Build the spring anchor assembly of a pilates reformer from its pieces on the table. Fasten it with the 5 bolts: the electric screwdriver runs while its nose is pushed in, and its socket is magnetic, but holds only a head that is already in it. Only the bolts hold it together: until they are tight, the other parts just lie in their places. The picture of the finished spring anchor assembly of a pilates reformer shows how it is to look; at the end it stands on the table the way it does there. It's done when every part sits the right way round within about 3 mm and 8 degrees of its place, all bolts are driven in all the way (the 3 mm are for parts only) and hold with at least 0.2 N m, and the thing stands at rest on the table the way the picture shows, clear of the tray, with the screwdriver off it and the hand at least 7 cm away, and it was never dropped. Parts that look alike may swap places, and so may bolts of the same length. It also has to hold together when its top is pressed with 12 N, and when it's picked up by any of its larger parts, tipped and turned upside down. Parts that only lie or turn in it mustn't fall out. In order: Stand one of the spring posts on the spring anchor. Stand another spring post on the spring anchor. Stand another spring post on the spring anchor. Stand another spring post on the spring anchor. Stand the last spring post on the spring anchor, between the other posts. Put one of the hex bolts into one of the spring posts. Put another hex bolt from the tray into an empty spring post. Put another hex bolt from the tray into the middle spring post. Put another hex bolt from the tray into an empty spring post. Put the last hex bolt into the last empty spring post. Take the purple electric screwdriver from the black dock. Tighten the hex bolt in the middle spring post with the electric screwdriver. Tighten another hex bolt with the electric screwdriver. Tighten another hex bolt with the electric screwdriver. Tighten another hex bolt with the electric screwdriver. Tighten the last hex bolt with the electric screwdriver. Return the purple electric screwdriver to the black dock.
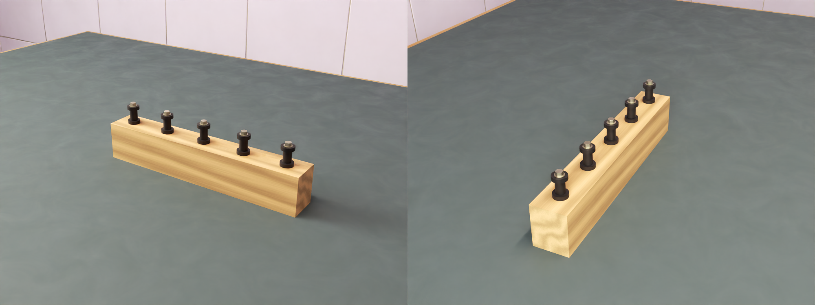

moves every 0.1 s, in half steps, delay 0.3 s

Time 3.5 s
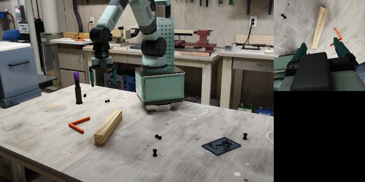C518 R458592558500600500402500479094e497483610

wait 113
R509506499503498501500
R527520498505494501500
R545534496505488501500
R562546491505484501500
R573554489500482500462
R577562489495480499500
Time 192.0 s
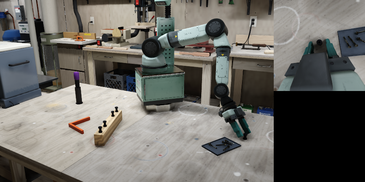C518 R623653538535575445415500447044e603538611

hold
R500500500500500500460
R500498500500500500460
R500500500500500500460
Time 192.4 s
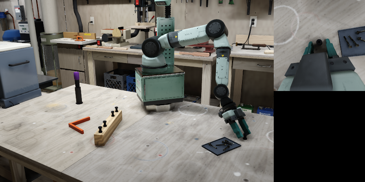C518 R623654538535576445415500447044e604539611

R500500500500500500460
hold
hold
hold
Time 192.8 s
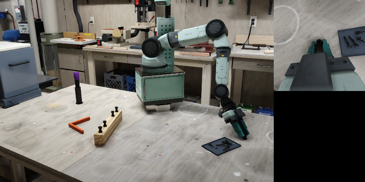C518 R623654538535576445415500447019e604539611

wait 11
R498494501501500502500
R493478504504500502500
R484468508510500505500
R469472511519502512500
R459482513526502517500
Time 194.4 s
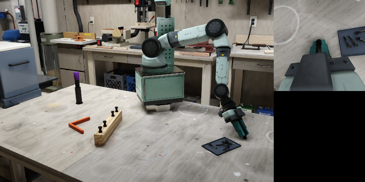C518 R622653538535576445415500447017e603538611

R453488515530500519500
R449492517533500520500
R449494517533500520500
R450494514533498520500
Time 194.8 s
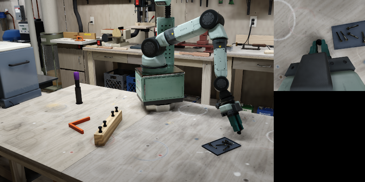C518 R615647541526586457415500448017e595525604

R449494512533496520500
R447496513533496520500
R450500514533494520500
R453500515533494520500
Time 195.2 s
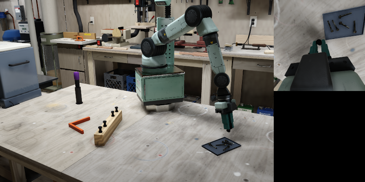C518 R604646544512597479415499447017e573517586

R450500514533494520500
R449500512530492519500
R448502510529490520500
R447502509530490522500
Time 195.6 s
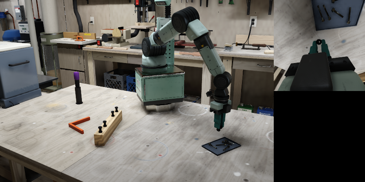C518 R593646547497600504418500443017e556521573

R448502506529490525500
R448500503526488524500
R450502502526486524500
R452504501526486524500
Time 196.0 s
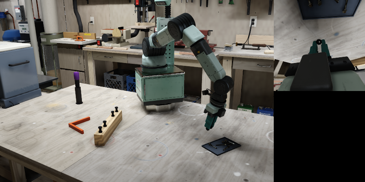C518 R581646549480595525422500437017e550528568

R452504501526486524500e506552487
R453504500523486523500
R458508500518488522500
R465512500514488520500
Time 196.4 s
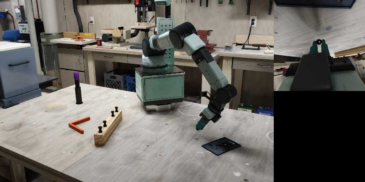C518 R570646549460583540429500429017e552537565

R471516499512490516500
R480520498508492509500
R489522497505496504500
R495520499502498503500
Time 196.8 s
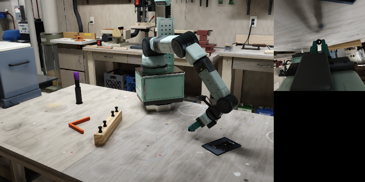C518 R562648549444569546436500423017e554548563

R498514501
R499510503
R500508500
R500508500
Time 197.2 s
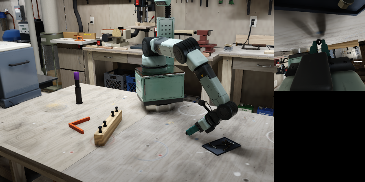C518 R559652549440565546439500421017e556554563

R500508500
R498508501500500500525
hold
hold
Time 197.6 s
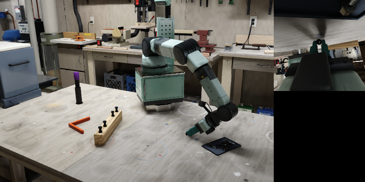C518 R559654549440565546439500421017e557556563

hold
hold
hold
hold
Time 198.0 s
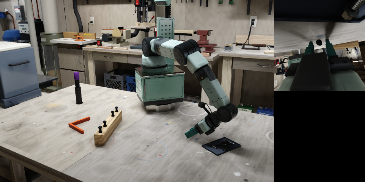C518 R559654549440565546439500421042e557557563

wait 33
R500492500498500497500
R500478500496500493500
R500472500490502487500
R499480503483502480500
R499488503479502473500
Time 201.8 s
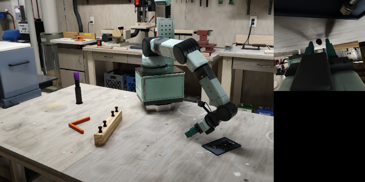C518 R559653549441567546439500421042e556555563

R501494502478502471500
R500498500476502472500
R500498500475502471500
R501500502478500471500
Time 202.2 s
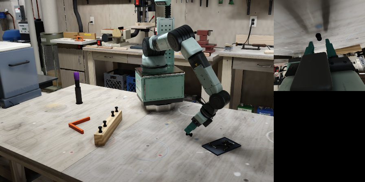C518 R559649549454581537438500422042e550540563

R500500500478500471500
R500500500475500471500e459456513
R497500499476500472500
R497502499476500472500
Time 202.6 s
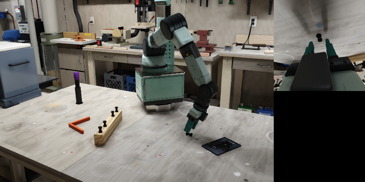C518 R559649550474594521437500422042e541527565

R497506499476500472500
R498506501479498473500
R500506500481498476500
R502508499484498482500
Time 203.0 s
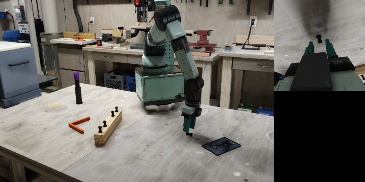C518 R559650549495600503437500422042e534518569

R500512500489498486500
R500512500493498488500
R500516500496500493500
R500516500496500498500
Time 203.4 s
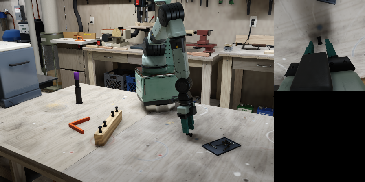C518 R559651550512599491438500421042e539514572

R500514500
R500510500
R499508498
hold
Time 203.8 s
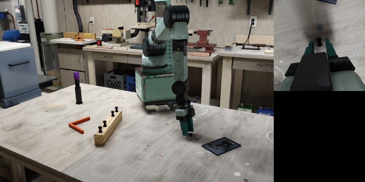C518 R559655550516598487439500421042e545517572

R502502499
R502502499500500500460
R500502500500500500460
R500500500500500500460
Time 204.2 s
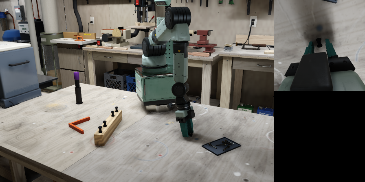C518 R558656549516598487439500421042e547518571

R500500500500500500463
hold
hold
hold
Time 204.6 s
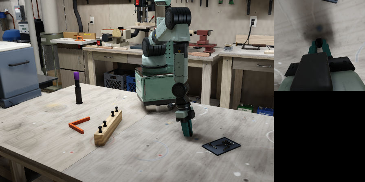C518 R559656549516598487439500421018e547518571

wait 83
R500498500
R498482501
R494462501501500502500
R476452510507500508500
R455450518514500515500
R437458527518500522500
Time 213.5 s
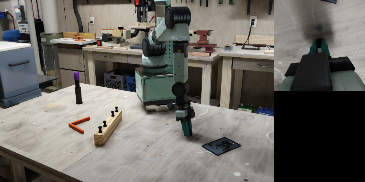C518 R559656549516598487439500421017e546517572

R426468533520500525500
R422478533524500528500
R418484531525500529500
R417488529524500528500
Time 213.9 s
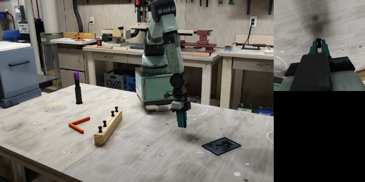C518 R549644553505600495439500421017e528509574

R414490531522500529500
R414490528522500529500
R418488524522502529500
R419488521523502530500e490518487
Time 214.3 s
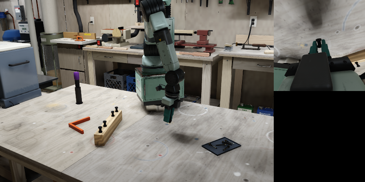C518 R532640559485598512439500421017e518508575

R420488518522500529500
R418490515525500529500
R423492511522500529500
R424492513522498529500
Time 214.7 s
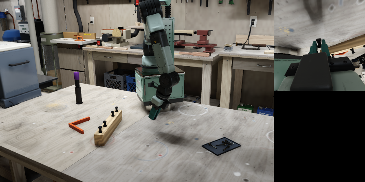C518 R515638564467591526438500421017e515510573

R421490513522498529500
R422488510522500529500
R420488506522500529500
R424490506522500529500
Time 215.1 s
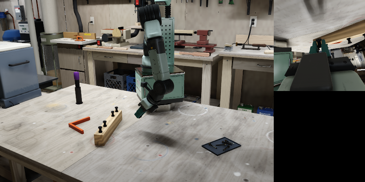C518 R495636568446573542439500421017e515517569

R428492504523500530500e494556478
R434496503521498527500
R436500502520500525500
R443502499518500522500
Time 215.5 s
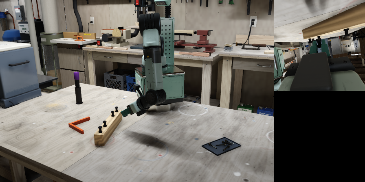C518 R480633569434554552438500421017e515526564

R456506496513498518500
R470512497510498513500
R483518499507500508500
R493516500502500503500
